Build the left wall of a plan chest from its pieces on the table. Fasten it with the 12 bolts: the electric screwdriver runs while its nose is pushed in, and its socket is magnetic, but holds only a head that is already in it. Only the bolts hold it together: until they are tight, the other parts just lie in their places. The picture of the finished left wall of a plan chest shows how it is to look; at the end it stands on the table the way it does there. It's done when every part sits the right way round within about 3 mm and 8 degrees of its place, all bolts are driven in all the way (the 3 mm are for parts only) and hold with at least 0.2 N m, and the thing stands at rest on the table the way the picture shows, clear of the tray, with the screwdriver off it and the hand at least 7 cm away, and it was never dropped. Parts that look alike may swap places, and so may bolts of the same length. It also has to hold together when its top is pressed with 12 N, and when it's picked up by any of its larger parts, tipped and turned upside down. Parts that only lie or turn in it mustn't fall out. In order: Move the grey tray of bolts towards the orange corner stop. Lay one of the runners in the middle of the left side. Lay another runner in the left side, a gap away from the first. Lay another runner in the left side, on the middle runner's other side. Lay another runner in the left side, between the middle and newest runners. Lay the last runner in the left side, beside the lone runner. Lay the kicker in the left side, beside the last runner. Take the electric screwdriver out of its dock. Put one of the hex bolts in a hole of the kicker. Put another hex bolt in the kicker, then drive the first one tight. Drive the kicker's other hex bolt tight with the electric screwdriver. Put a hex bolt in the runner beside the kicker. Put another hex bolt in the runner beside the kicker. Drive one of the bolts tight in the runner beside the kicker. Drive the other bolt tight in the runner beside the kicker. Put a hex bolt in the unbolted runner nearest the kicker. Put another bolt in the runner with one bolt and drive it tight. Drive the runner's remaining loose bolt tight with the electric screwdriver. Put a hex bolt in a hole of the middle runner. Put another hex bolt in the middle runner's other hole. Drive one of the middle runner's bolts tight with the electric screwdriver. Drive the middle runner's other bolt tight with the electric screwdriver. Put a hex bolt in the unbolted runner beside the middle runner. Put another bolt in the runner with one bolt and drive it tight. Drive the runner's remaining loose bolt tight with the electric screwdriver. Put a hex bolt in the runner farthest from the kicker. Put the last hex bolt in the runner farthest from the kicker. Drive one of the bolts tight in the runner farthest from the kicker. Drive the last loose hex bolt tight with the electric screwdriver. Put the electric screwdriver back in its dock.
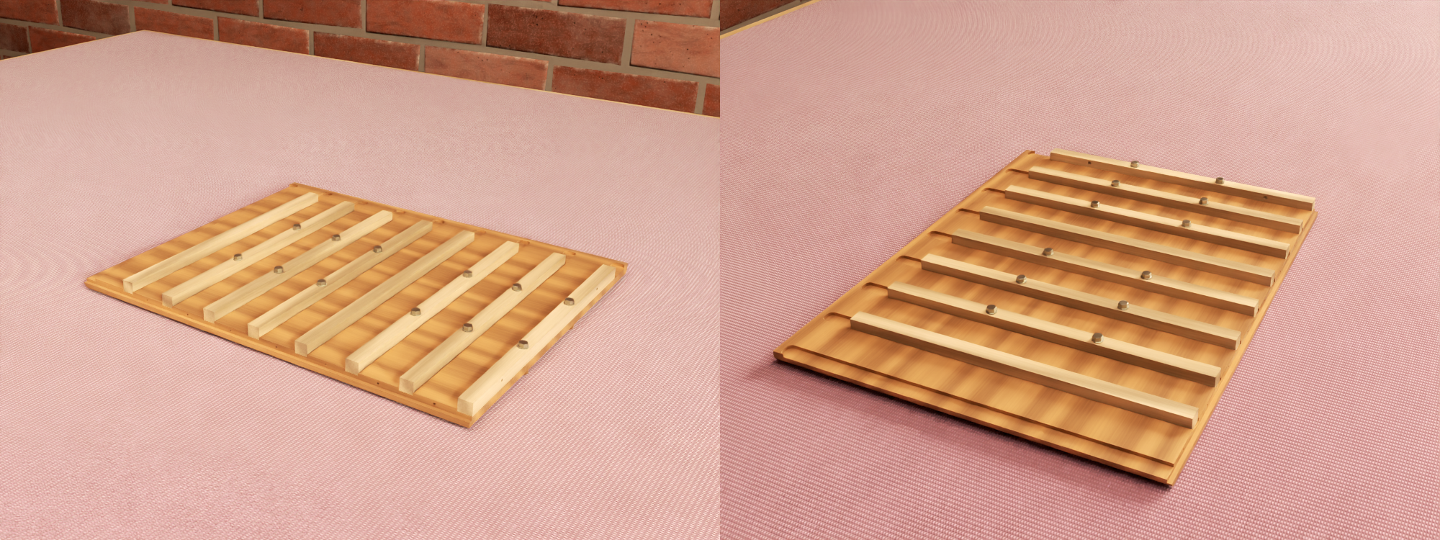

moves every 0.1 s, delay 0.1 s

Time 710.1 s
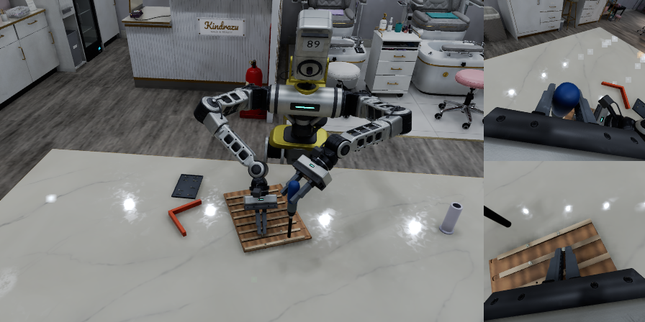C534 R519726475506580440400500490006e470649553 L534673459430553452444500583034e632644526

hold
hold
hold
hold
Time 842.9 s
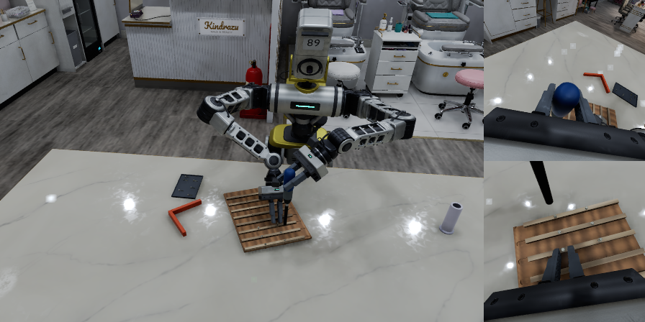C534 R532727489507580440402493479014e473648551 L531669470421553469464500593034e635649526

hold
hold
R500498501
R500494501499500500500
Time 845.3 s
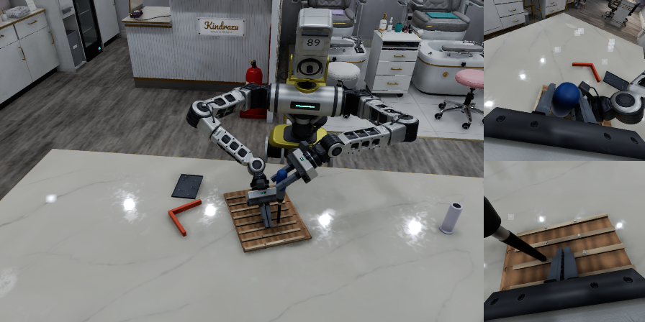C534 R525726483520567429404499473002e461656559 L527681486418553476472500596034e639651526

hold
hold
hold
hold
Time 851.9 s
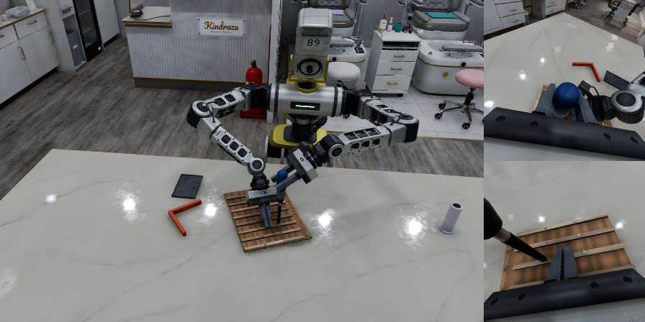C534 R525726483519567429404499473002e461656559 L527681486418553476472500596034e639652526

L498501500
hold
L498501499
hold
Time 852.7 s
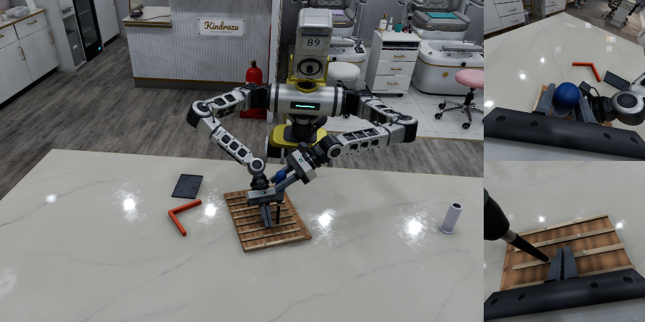C534 R525726483520567429404499473002e461656559 L527682486418553476472500596034e638652526

L501500501
L501500501
hold
hold
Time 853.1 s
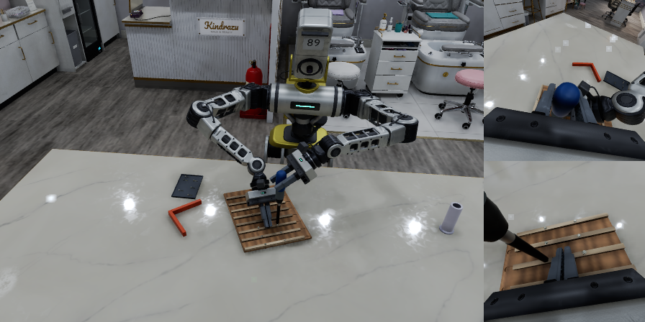C534 R525726483519567429404499473002e461656559 L527682486418552476472500596034e639652526

hold
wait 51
L500500499
L499500498
L499500497
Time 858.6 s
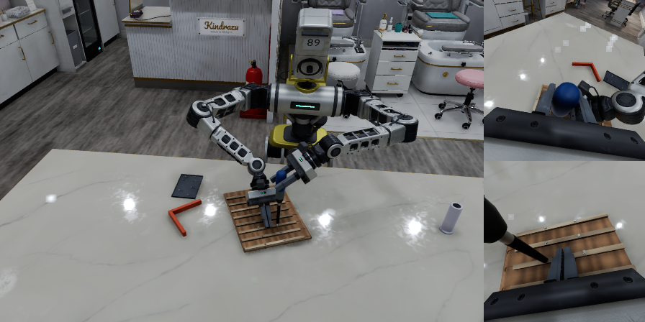C534 R525726483520567429404499473002e461656559 L527682486418553476472500596034e639652526

L499500496
hold
hold
hold
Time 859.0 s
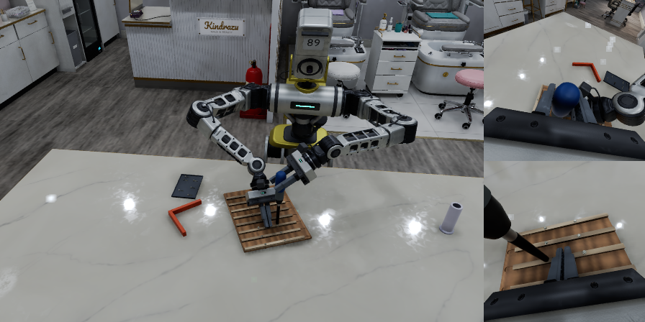C534 R525726483520567429404499473002e461656559 L526682485418553477472499596034e638652526

L500500500
L501500501
L501500501
L501500501
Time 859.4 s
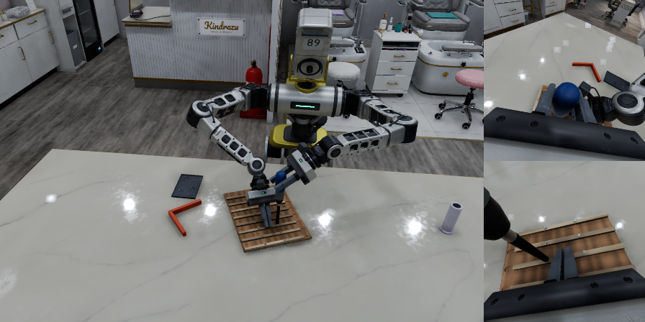C534 R525726483520567429404499473002e461656559 L527682486418552476472500596034e638652526

hold
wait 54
L500501500
hold
L499502500
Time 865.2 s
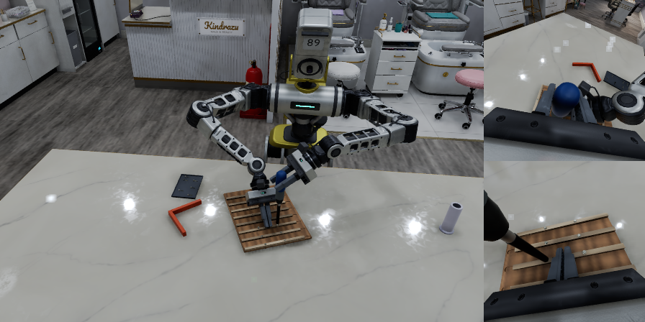C534 R525726483520567429404499473002e461656559 L527682486418552476472500596034e639652526

hold
L500503499
L501504499
L501506499
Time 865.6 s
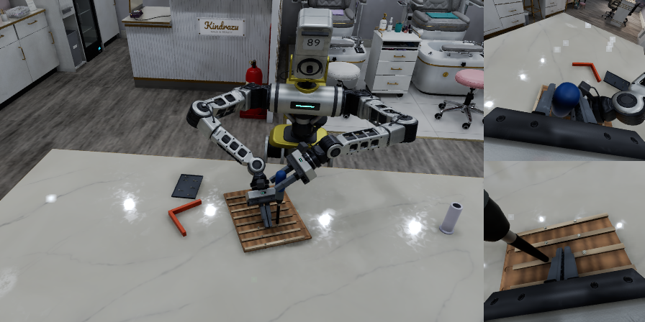C534 R525726483519567429404499473002e461656559 L527682486418552476472500596034e639652526

L501507499
L501507498
L501507498
hold
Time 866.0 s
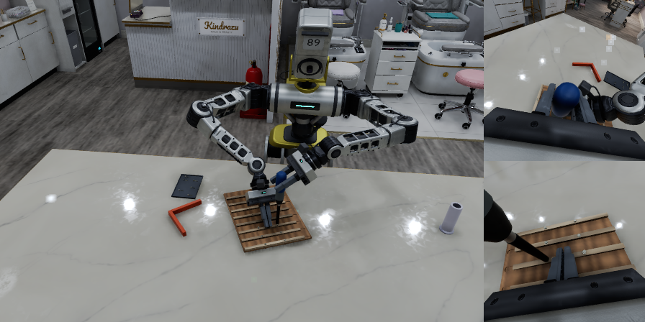C534 R525726483519567429404499473002e461656559 L527683486418552476472500596034e639653526

hold
hold
hold
hold
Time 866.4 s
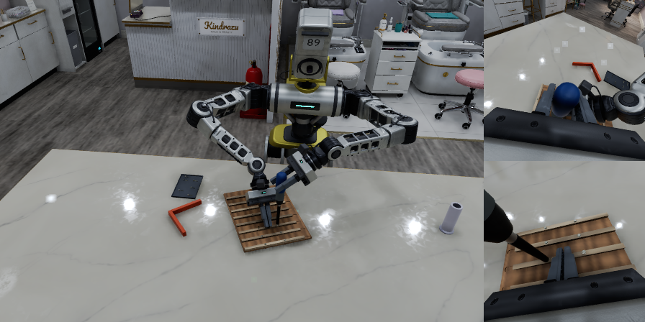C534 R525726483519567429404499473002e461656559 L527683486418552476472500596034e639653526

hold
hold
hold
hold
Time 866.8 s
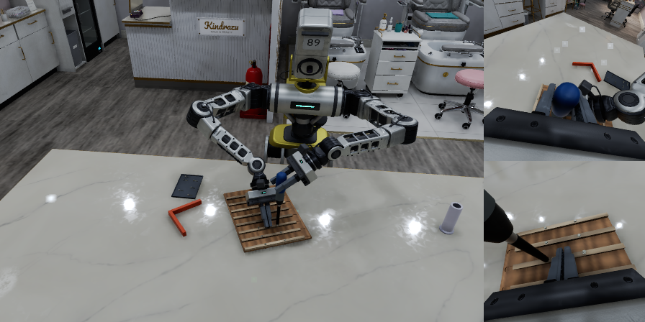C534 R525726483519567429404499473002e461656559 L527683486418552476472499596034e639653526

hold
hold
hold
hold
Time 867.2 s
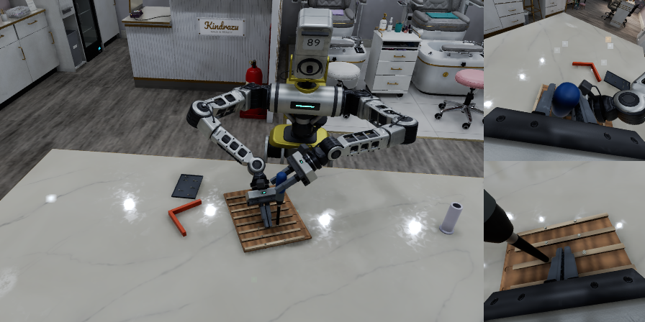C534 R525726483519567429404499473002e461656559 L527683486418552476472499596034e639653526

hold
hold
hold
hold
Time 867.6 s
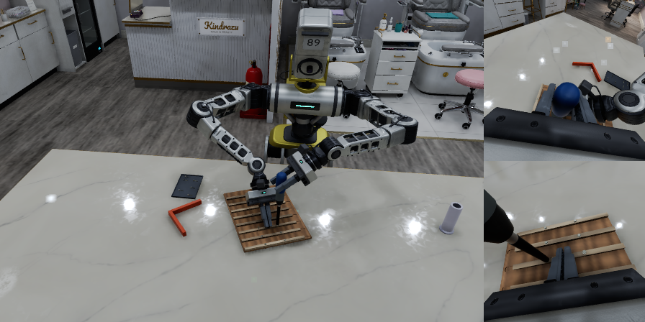C534 R525726483519567429404499473002e461656559 L527683486418552476472499596034e639653526

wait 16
L500505499
hold
hold
L499505499
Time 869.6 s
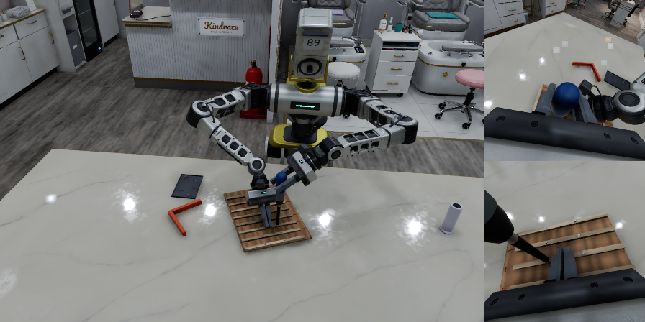C534 R525726483519567429404499473002e461656559 L527683486418552476472499596034e639653526

hold
hold
hold
L500505499
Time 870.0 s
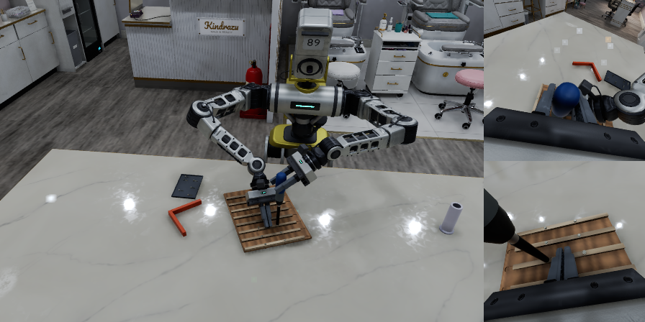C534 R525726483519567429404499473002e462656559 L527683486418552476472500596034e639653526

hold
hold
L500505499
hold
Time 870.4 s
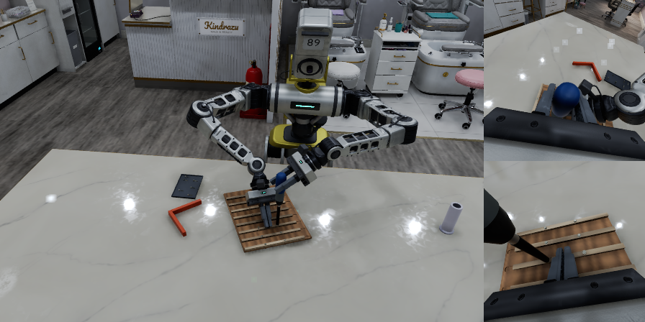C534 R525726483519567429404499473002e461656559 L527683486418552476472500596034e639653526

hold
L500505499
hold
hold
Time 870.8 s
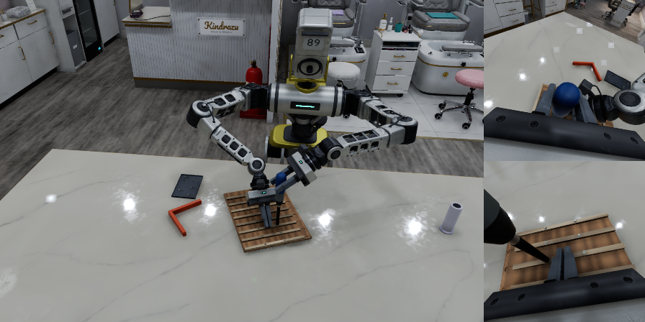C534 R525726483519567429404499473002e461656559 L527684486418552476472500596034e639653526

L500505499
L500506499
hold
hold
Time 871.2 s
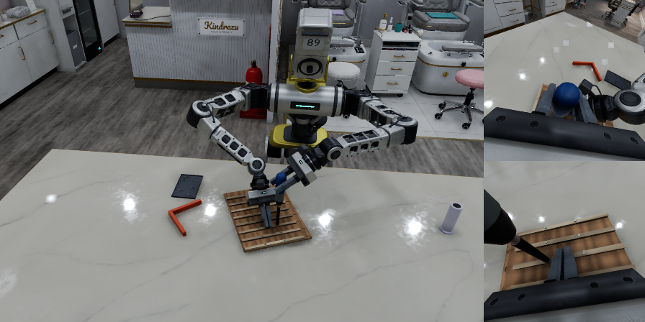C534 R525726483519567429404499473002e462656559 L527684486418552476472500596034e639653526

hold
hold
L500506499
hold
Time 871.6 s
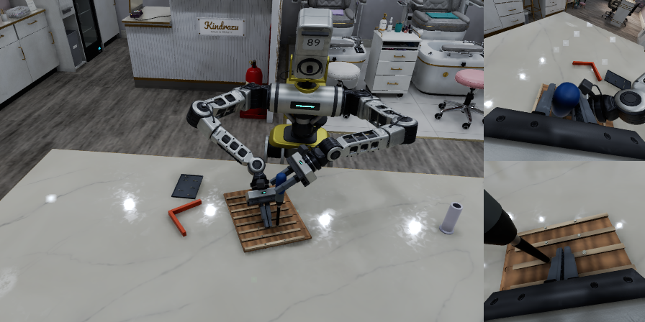C534 R525726483519567429404499473002e462656559 L527684486418552476472500596034e639653526

hold
hold
hold
hold
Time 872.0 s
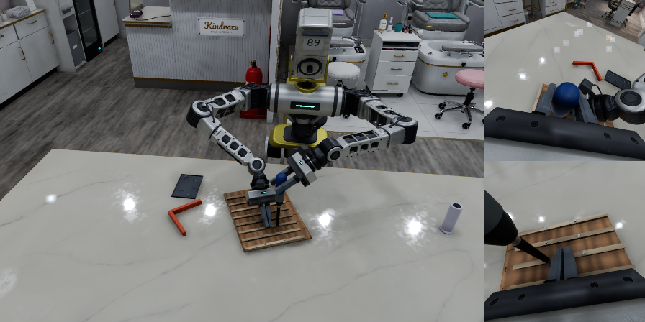C534 R525726483519567429404499473002e462656559 L527684486418552476472500596034e639653526

L499505499
Le498499500
hold
L500505499
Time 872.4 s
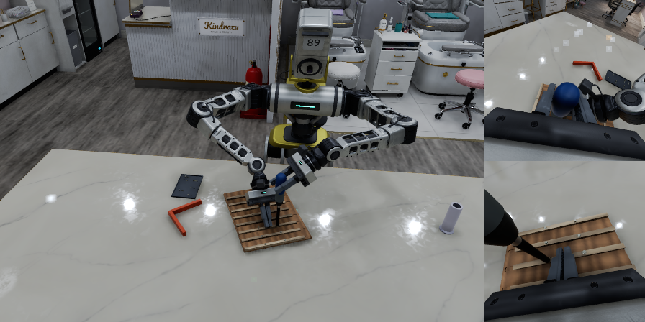C534 R525726483520567429404499473002e461656559 L527684486418553476472500596034e638653526

hold
hold
hold
hold
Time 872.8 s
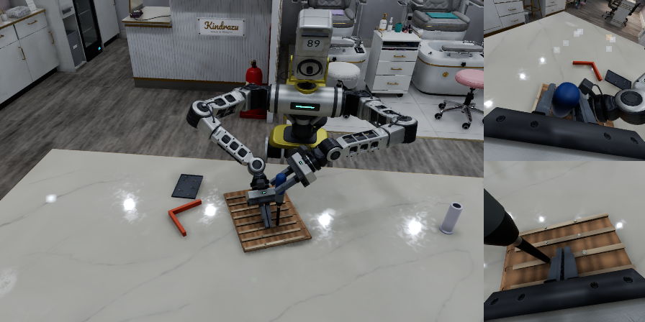C534 R525726483520567429404499473002e461656559 L527684486418552476472500596034e638653526

L500505500
hold
hold
hold
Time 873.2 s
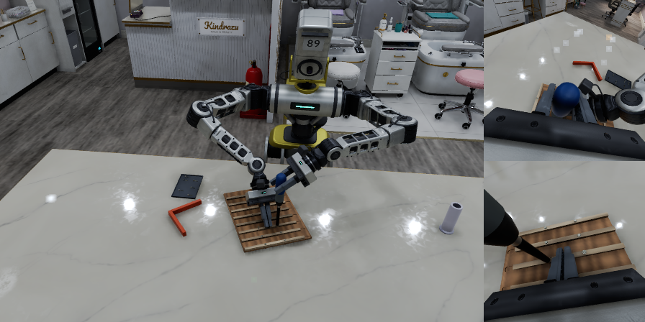C534 R525726483520567429404499473002e461656559 L527684486418552476472500596034e639653526

hold
hold
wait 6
L500503499
L500500499
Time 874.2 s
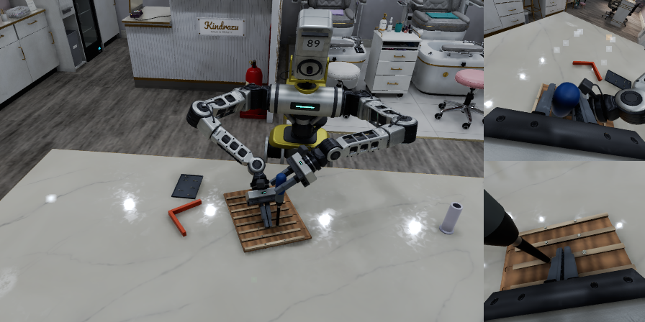C534 R525726483520567429404499473002e461656559 L527684486418552476472500596034e639653526

L499494498
L498489496
L495482491
L490481487
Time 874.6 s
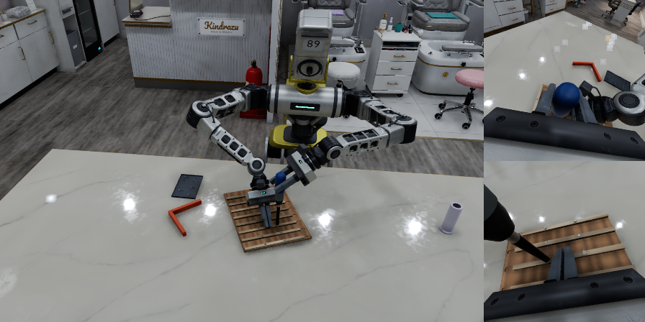C534 R525726483520567429404500473002e461656559 L526680484418553476472500596034e637652526

L483490485
L478496485
L475499491
L475502498
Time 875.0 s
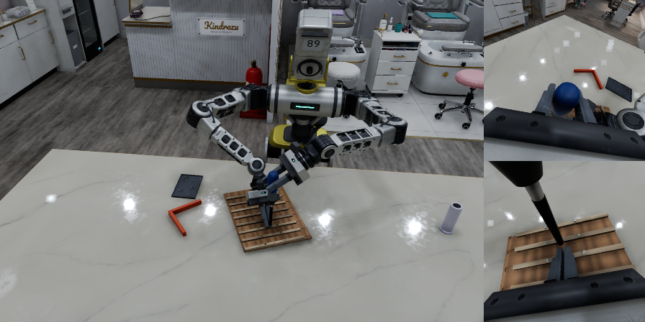C534 R525726483520567429404500473002e461656559 L517677478418553477472500596034e626653524

L478504504
L484506507500500500500
L492506505
L496505503
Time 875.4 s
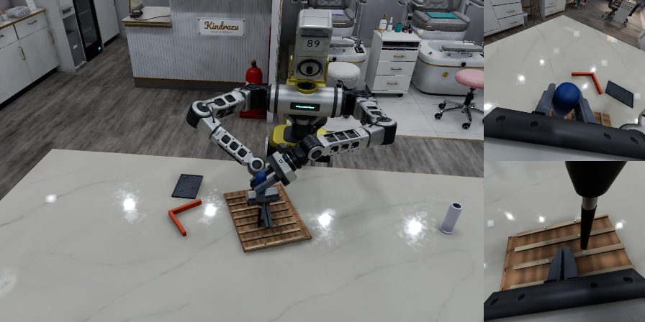C534 R525726483520567429404500473002e461656559 L510680480418553476472500596034e620653524

L499503501
hold
hold
L501500499
hold
